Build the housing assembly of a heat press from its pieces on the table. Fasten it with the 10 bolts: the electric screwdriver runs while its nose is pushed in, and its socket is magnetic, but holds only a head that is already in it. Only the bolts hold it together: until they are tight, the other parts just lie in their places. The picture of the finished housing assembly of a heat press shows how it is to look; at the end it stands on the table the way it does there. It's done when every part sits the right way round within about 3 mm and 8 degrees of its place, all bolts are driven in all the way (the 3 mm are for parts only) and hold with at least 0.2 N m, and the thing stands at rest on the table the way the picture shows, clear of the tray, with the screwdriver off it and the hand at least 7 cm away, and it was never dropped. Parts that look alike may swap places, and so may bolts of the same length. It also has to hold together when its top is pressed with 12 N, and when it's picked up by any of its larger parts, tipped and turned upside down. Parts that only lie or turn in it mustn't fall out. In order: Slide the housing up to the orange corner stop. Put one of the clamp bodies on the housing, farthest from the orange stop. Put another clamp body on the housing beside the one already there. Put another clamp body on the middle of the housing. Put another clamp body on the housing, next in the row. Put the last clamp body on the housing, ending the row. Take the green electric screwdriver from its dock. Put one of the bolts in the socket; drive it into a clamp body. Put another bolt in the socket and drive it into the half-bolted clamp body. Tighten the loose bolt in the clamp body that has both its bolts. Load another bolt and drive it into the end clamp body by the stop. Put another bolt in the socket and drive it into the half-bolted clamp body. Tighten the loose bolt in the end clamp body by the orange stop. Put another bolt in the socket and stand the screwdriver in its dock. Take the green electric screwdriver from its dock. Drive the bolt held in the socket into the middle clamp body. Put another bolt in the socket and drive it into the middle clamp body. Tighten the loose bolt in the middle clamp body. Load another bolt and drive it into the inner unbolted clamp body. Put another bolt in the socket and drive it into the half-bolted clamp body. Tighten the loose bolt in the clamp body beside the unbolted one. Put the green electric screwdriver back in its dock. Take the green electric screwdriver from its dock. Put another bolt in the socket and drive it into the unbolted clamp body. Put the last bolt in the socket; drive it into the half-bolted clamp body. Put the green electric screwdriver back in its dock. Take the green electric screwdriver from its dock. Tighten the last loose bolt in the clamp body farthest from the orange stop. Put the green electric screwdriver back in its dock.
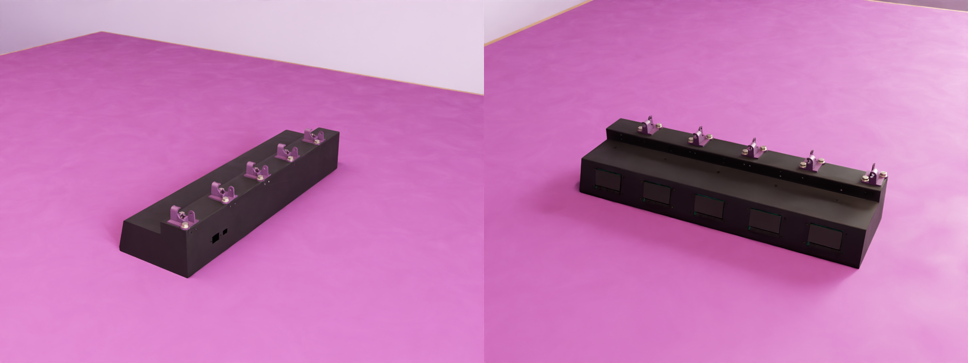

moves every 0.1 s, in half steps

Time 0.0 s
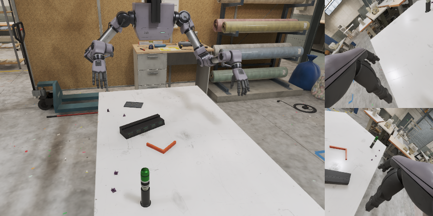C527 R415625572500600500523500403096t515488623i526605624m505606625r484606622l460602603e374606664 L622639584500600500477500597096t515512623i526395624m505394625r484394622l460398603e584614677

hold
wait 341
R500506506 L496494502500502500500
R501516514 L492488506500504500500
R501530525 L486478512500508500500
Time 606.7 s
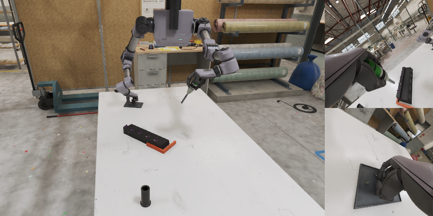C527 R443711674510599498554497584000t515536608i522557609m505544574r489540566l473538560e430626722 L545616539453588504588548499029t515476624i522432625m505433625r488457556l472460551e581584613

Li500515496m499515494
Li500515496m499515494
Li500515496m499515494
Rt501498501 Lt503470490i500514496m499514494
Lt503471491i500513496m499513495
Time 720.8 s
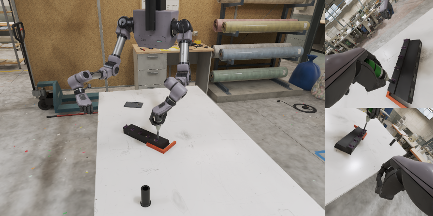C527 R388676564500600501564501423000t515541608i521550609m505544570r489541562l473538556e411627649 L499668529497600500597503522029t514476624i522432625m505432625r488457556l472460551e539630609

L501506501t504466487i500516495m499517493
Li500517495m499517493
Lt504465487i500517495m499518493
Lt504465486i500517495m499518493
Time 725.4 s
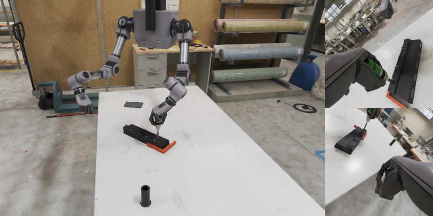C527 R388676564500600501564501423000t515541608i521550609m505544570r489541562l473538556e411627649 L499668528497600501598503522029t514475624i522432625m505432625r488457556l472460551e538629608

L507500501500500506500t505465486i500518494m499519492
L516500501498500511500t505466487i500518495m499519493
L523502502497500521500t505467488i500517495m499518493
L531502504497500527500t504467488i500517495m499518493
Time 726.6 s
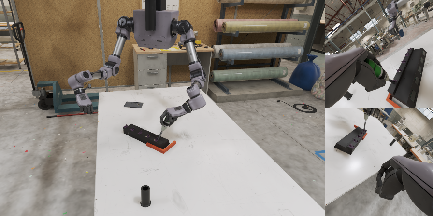C527 R388676564500600501564501423000t515541608i521550609m505544570r489541562l473538556e411627649 L510670529459591496589541520029t514475624i522432625m505432625r488457556l472460551e564628612

L506482500t504466487i500518495
L508478500t504467488i500517495m499518493
L510480501t504468488i500516495m499517493
L507486501t504469489i500516495m499517493
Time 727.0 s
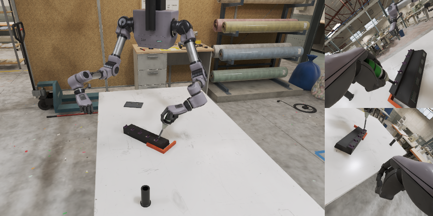C527 R388676564500600501564501423000t515541608i521550609m505544570r489541562l473538556e411627649 L511666530459591496589541520029t514476624i522432625m505432625r488457556l472460551e567627613

Lt504470490i500515496m499516494
Li500515496m499516494
Li500515496m499516494
Lt504470490i500515496m499516494
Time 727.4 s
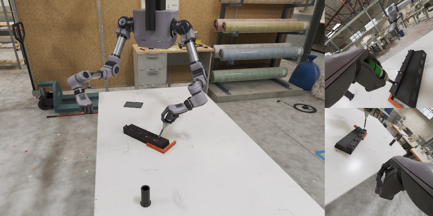C527 R388676564500600501564501423000t515541608i521550609m505544570r489541562l473538556e411627649 L512665530459591496589541520029t514476624i522432625m505432625r488457556l472460551e567627613

Lt504471490i500514496m499515494
Li500514496m499515494
Li500514496m499514494
Lt504467488i500515495m499516493
Lt505466487i500516495m499517493
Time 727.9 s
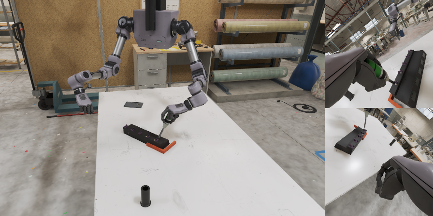C527 R388676564500600501564501423000t515541608i521550609m505544570r489541562l473538556e411627649 L512665530459591496589541520029t514476624i522432625m505432625r488457556l472460551e567627613

Lt505465487i500517495m499517493
Li500517495m499518493
Li500517495m499517493
Lt504466487i500516495m499517493
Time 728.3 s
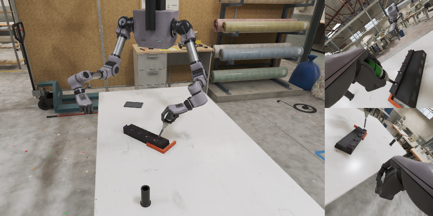C527 R388676564500600501564501423000t515541608i521550609m505544570r489541562l473538556e411627649 L512665530459591496589541520029t515476624i522432625m505432625r488457556l472460551e567627613

Lt504467488i500516495m499516493
Lt503468489i500515496m499516494
Li500515496m499516494
Li500515496m499516494
Lt504469489i500515495
Lt504470490i500514496m499515494
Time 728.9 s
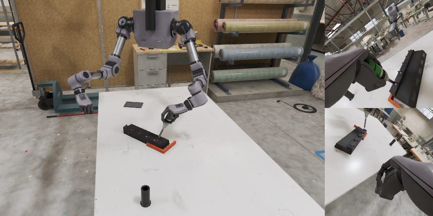C527 R388676564500600501564501423000t515541608i521550609m505544570r489541562l473538556e411627649 L512665530459591496589541520029t515476624i522432625m505432626r488457556l472460551e567627613

Lt503471490i500514496m499515494
Lt503469489i500515496m499515494
Lt503468489i500515496m499515494
Lt504467488i500515495m499516493
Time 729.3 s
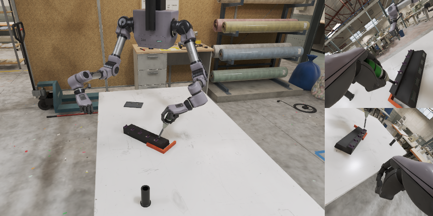C527 R388676564500600501564501423000t515541608i521550609m505544570r489541562l473538556e411627649 L512665530459591496589541520029t515476624i522432625m505432626r488457556l472460551e567627613

Li500515495m499516493
Lt503469490i500515496m499515494
Lt503470490i500514496m499515494
Lt503469489i500514496m499515494
Li500514496m499515494
Lt503470490i500514496m499515494
Lt504467488i500515495m499516493
Li500516495m499516493
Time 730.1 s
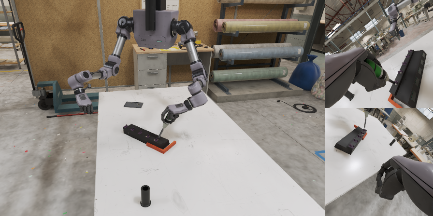C527 R388676564500600501564501423000t515541608i521550609m505544570r489541562l473538556e411627649 L512665530459591496589541520029t515476624i522432625m505432625r488457556l472460551e567627613

Li500516496
Lt504465487i500516495m499517493
Li500516495m499517493
Lt504467488i500516495m499516493
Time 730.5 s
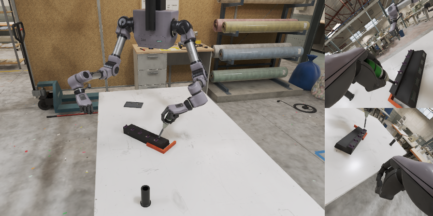C527 R388676564500600501564501423000t515541608i521550609m505544570r489541562l473538556e411627649 L512665530459591496589541520029t515476624i522432625m505432625r488457556l472460551e567627613

Lt504468489i500515496m499515494
Lt504469489i500514496m499515494
Lt504470490i500514496m499515494
Li500514496m499514494
Lt503468489i500515496m499515494
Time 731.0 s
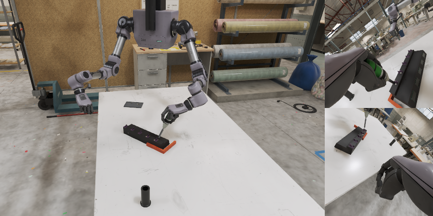C527 R388676564500600501564501423000t515541608i521550609m505544570r489541562l473538556e411627649 L512665530459591496589541520029t515476624i522432625m505432625r488457556l472460551e567627613

Li500515496m499515494
Li500515496m499515494
Lt503469489i500515495m499515494
Lt503470490i500514496m499514494
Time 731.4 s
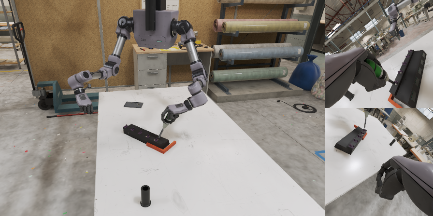C527 R388676564500600501564501423000t515541608i521550609m505544570r489541562l473538556e411627649 L512665530459591496589541520029t514476624i522432625m505432625r488457556l472460551e567627613

Lt503471491i500513496m499514495
Lt504468489i500514496m499515494
Lt504470490i500514496m499515494
Li500513496m499514494
Lt504471490i500513496m499514494
Lt504469489i500514496m499515494
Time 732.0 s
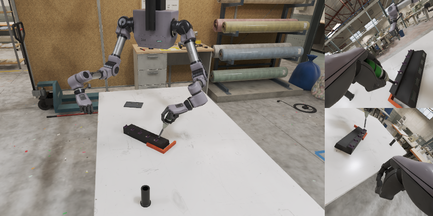C527 R388676564500600501564501423000t515541608i521550609m505544570r489541562l473538556e411627649 L512665530459591496589541520029t515477624i522432625m505433625r488457556l472460551e567627613

Lt504467489i500515496m499515494
Lt504466487i500516495m499516493
Li500516495m499516493
Li500516495m499516493
Li500516495m499516493
Li500516495m499516493
Li500516495m499516493
Li500516495m499516493
Li500516496m499516494
Lt504467488i500516495m499516494
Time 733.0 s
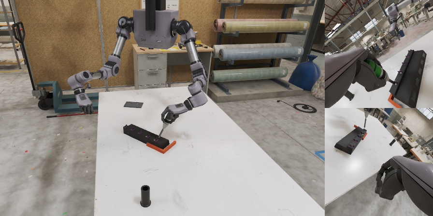C527 R388676564500600501564501423000t515541608i521550609m505544570r489541562l473538556e411627649 L512665530459591496589541520029t515476624i522432626m505432626r488457556l472460551e567627613

Li500516495m499516493
Lt503469489i500515495m499516493
Lt503471490i500514496m499515494
Li500514496m499514494
Li500514496m499514494
Lt503469489i500515496m499515494
Lt503467488i500515495m499516493
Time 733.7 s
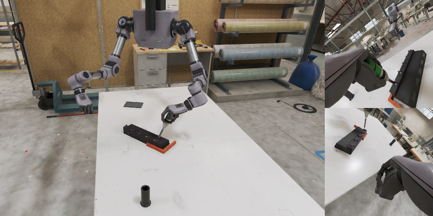C527 R388676564500600501564501423000t515541608i521550609m505544570r489541562l473538556e411627649 L512665530459591496589541520029t515476624i522432625m505432625r488457556l472460551e567627613

Li500516495m499516493
Lt503468489i500515496m499516494
Lt504469489i500515496m499515494
Li500515496m499515494
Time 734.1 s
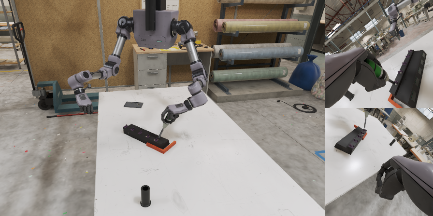C527 R388676564500600501564501423000t515541608i521550609m505544570r489541562l473538556e411627649 L512665530459591496589541520029t514476624i522432625m505432626r488457556l472460551e567627613

Lt504470490i500514496m499515494
Lt503471490i500514496m499515494
Lt503472491i500514496m499514494
Li500514496m499514494
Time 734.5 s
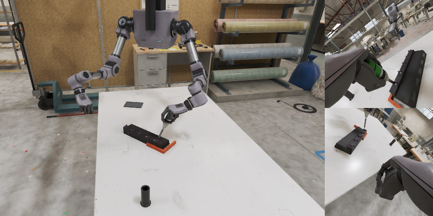C527 R388676564500600501564501423000t515541608i521550609m505544570r489541562l473538556e411627649 L512665530459591496589541520029t515476624i522432625m505432626r488457556l472460551e567627613

Li500514496m499514494
Li500513496m499514495
Lt503471490i500513496m499514494
Lt504468489i500515496m499515494
Lt504466487i500516495m499516493
Lt504465487i500517495m499517493
Li500517495m499517493
Li500517495m499517493
Li500516495m499517493
Lt504466487i500516495m499516493
Li500516495m499516493
Lt504467488i500516495m499516493
Lt504466488i500516495m499516493
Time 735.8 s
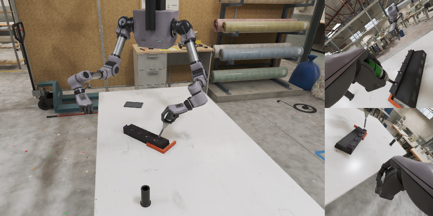C527 R388676564500600501564501423000t515541608i521550609m505544570r489541562l473538556e411627649 L512665530459591496589541520029t515476624i522432625m505432625r488457556l472460551e567627613

Li500516495m499516493
Lt504468489i500515496m499516494
Lt504469489i500514496m499515494
Lt504470490i500514496m499515494
Lt503471490i500514496m499514494
Li500514496m499514494
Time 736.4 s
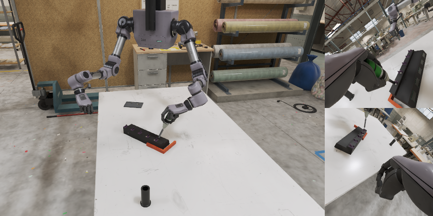C527 R388676564500600501564501423000t515541608i521550609m505544570r489541562l473538556e411627649 L512665530459591496589541520029t515476624i522432625m505432625r488457556l472460551e567627613

L497496497501500496500i500513496m499514494
L491494498502500491500t504469489i500514496m499515494
L481490497502500486500t504467488i500515495
L473488497502500477500i500516495m499516493
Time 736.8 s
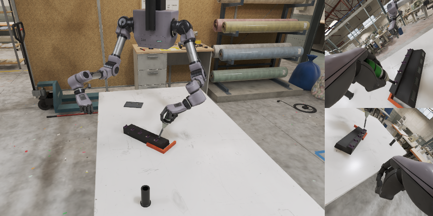C527 R388676564500600501564501423000t515541608i521550609m505544570r489541562l473538556e411627649 L510665529464593498591535521029t515476624i522432625m505432625r488457556l472460551e564628612

L460486494503500473500i500516495m499516493
L450488490503500470500i500515496m499516494
L444490490503500470500t504468489i500515496m499515494
L443492492503500473500t503469489i500515496m499515494
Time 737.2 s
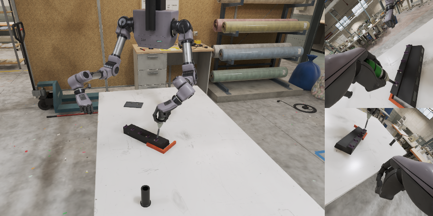C527 R388676564500600501564501423000t515541608i521550609m505544570r489541562l473538556e411627649 L501663528485599500597515521029t515476624i522432625m505432626r488457556l472460551e547629609

L453498495503500479500i500515496m499515494
L466504496502500483500t503470490i500514496m499515494
L480508498t503471490i500514496m499515494
L491506498500500497500i500514496m499514494
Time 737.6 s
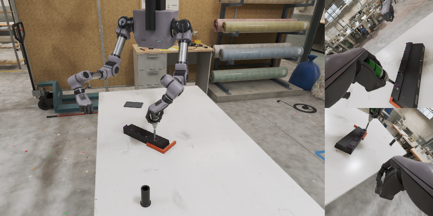C527 R388676564500600501564501423000t515541608i521550609m505544570r489541562l473538556e411627649 L493664527497600501598503521029t514476624i522432626m505432626r488457556l472460551e534628607

Li500514496m499514494
Lt504469489i500515495m499516493
Lt504467488i500516495m499516493
Li500516495m499517493
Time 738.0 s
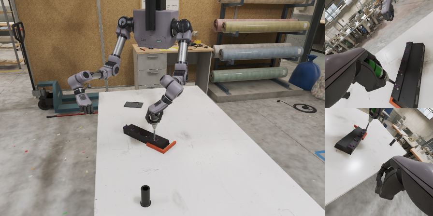C527 R388676564500600501564501423000t515541608i521550609m505544570r489541562l473538556e411627649 L493665527497600501598503521029t514476624i522432625m505432625r488457556l472460551e533628607

L500498500t504465487i500517495m499517493
Li500517495m499517493
Li500517495m499517493
Lt504466487i500516495m499517493
Li500516495m499517493
Li500516495m499517493
Li500516495m499517493
Li500516495m499517493
Li500516495m499517493
Li500516495m499517493
Li500516495m499517493
Li500516495m499517493
Li500516495m499517493
Lt505466488i500516495m499517493
Li500516495m499517493
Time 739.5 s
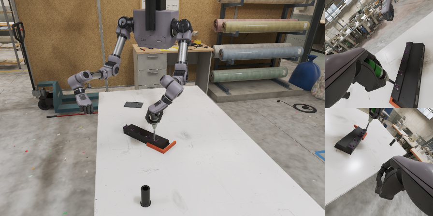C527 R388676564500600501564501423000t515541608i521550609m505544570r489541562l473538556e411627649 L493665527497600501598503521029t515476624i522432625m505432625r488457556l472460551e533628607

Lt505467488i500516495m499517493
Lt504468489i500515496m499516494
Lt503469490i500515496m499515494
Lt503470490i500515496m499515494
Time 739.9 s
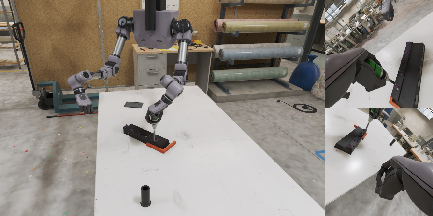C527 R388676564500600501564501423000t515541608i521550609m505544570r489541562l473538556e411627649 L493665527497600501598503521029t515476624i522432626m505432626r488457556l472460551e533628607

Lt503471490i500515496m499515494
Lt503472491i500514496m499514494
Li500514496m499514494
Lt503470490i500515496m499515494
Lt503469489i500516495m499516493
Li500516495m499516493
Li500516495m499516493
Lt503467488i500516495m499516493
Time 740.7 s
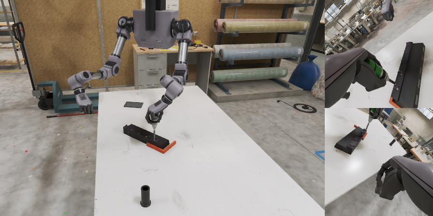C527 R388676564500600501564501423000t515541608i521550609m505544570r489541562l473538556e411627649 L493665527497600501598503521029t515476624i522432625m505432625r488457556l472460551e533628607

Li500516495m499517493
Li500516495m499517493
Li500516495m499517493
Lt503468489i500516496m499516494
Lt503469489i500515495m499516493
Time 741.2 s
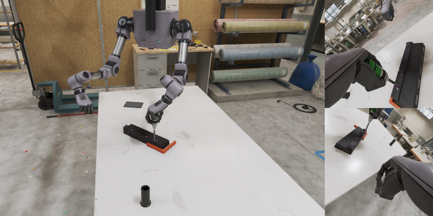C527 R388676564500600501564501423000t515541608i521550609m505544570r489541562l473538556e411627649 L493665527497600501598503521029t515476624i522432625m505432626r488457556l472460551e533628607

Li500515495m499516493
Lt504471490i500515496m499515494
Lt504470490i500515496m499516494
Lt504469489i500515496m499516494
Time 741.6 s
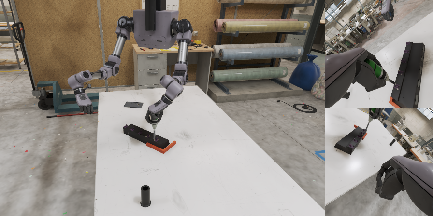C527 R388676564500600501564501423000t515541608i521550609m505544570r489541562l473538556e411627649 L493665527497600501598503521029t515476624i522432625m505432626r488457556l472460551e533628607

Li500515495m499516493
Lt503470490i500515496m499516494
Li500515496m499515494
Li500515496m499515494
Lt503471490i500515496m499515494
Li500514496m499515494
Li500514496m499515494
Lt504469489i500516495m499516493
Lt504468489i500516495m499517493
Li500516495m499517493
Li500516495m499516493
Lt504469489i500515495m499516493
Li500515496m499516494
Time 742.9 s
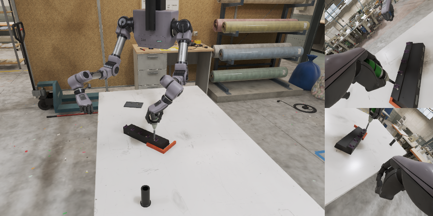C527 R388676564500600501564501423000t515541608i521550609m505544570r489541562l473538556e411627649 L493665527497600501598503521029t515476624i522432625m505432626r488457556l472460551e533628607

Li500515496
Lt504466487i500517495m499517493
Li500517495
Lt503467488i500517495m499517493
Li500517495m499517493
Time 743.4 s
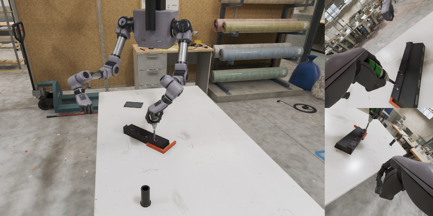C527 R388676564500600501564501423000t515541608i521550609m505544570r489541562l473538556e411627649 L493665527497600501598503521029t515476624i522432625m505432626r488457556l472460551e533628607

Lt503468489i500516495m499517493
Lt504469489i500516495m499517493
Lt504470490i500515496m499516493
Lt504471490i500515496m499516493
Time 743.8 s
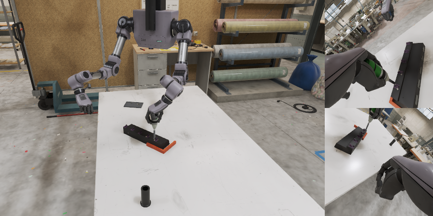C527 R388676564500600501564501423000t515541608i521550609m505544570r489541562l473538556e411627649 L493665527497600501598503521029t515476624i522432625m505432626r488457556l472460551e533628607

Li500515496m499516494
Lt503471490i500515496m499515494
Li500515496m499515494
Lt503470489i500515495m499516493
Lt503470490i500515496m499516494
Lt503469489i500516495m499516493
Lt503468489i500516496m499517493
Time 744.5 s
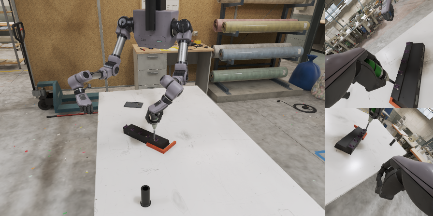C527 R388676564500600501564501423000t515541608i521550609m505544570r489541562l473538556e411627649 L493665527497600501598503521029t515476624i522432625m505432626r488457556l472460551e533628607

Li500516495m499517493
Lt503469489i500516495m499516493
Lt503470490i500515496m499516494
Lt503471490i500515496m499516494
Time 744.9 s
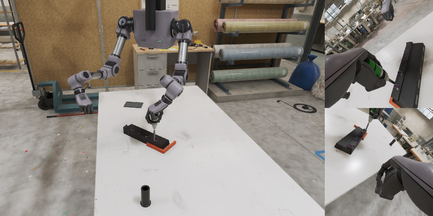C527 R388676564500600501564501423000t515541608i521550609m505544570r489541562l473538556e411627649 L493665527497600501598503521029t515476624i522432625m505432626r488457556l472460551e533628607

Lt503470490i500515496m499516494
Lt503471490i500515495m499516493
Li500514496m499515494
Lt503472491i500514496m499515494
Lt503469489i500515496m499516493
Lt503468489i500516496m499517493
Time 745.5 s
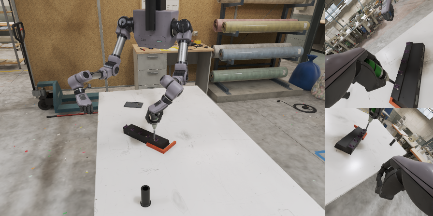C527 R388676564500600501564501423000t515541608i521550609m505544570r489541562l473538556e411627649 L493665527497600501598503521029t515476624i522432625m505432626r488457556l472460551e533628607

Lt503469489i500516495m499516493
Lt503470489i500515495m499516493
Lt503471490i500515495m499516493
L500500500i500514496m499515494
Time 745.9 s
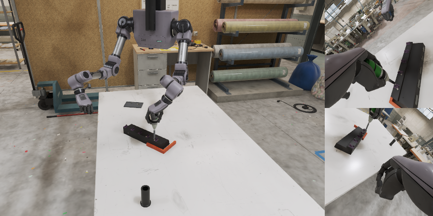C527 R388676564500600501564501423000t515541608i521550609m505544570r489541562l473538556e411627649 L493665527497600501598503521029t514476624i522432625m505432626r488457556l472460551e533628607

L500502497t504468489i500516496m499517493
L500504497t504466487i500516495m499517492
L499504499t504467488i500516495m499517493
L499504499t504468489i500516495m499517493
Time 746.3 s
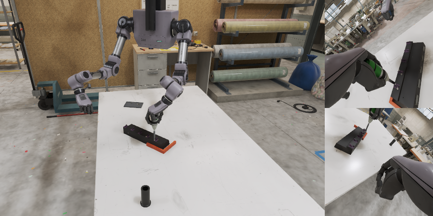C527 R388676564500600501564501423000t515541608i521550609m505544570r489541562l473538556e411627649 L493666527497600501598503521029t514476624i522432625m505432625r488457556l472460551e533628607

L499502501t504469489i500515495m499516493
L500502500i500515495m499516493
L501504501t503470490i500515496m499516494
L501504501t503469489i500515496m499516493
